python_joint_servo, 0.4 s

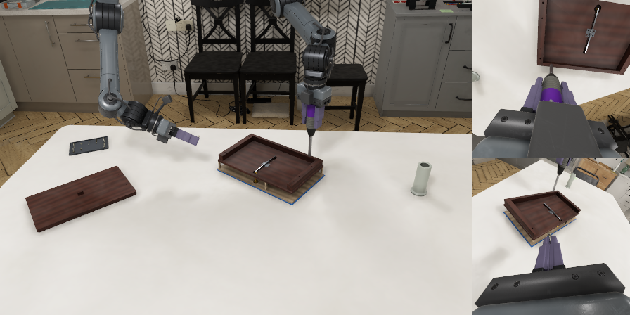R joints -4 12 -4 50 -65 1 112, 302 -97 143, 24 85 -47, 89 -1 45, 2. L joints -4 6 5 85 -41 -79 -20, 379 274 194, -1 0 -100, -83 -55 1, 35. Torso joints 745. Base. Camera 1465 -169 812, -83 15 -54, 20 98 -5
right.servo_j([-0.061, 0.203, -0.068, 0.866, -1.131, 0.011, 1.949])
right.gripper.move(0.002)
left.servo_j([-0.077, 0.112, 0.093, 1.488, -0.722, -1.386, -0.357])
left.gripper.move(0.035)
torso.move(0.745)
base.move(0.000, 0.000, 0.000)

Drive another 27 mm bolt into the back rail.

right.servo_j([-0.065, 0.205, -0.067, 0.873, -1.131, 0.008, 1.950])
right.gripper.move(0.000)
left.servo_j([-0.083, 0.134, 0.062, 1.483, -0.696, -1.361, -0.348])
left.gripper.move(0.025)
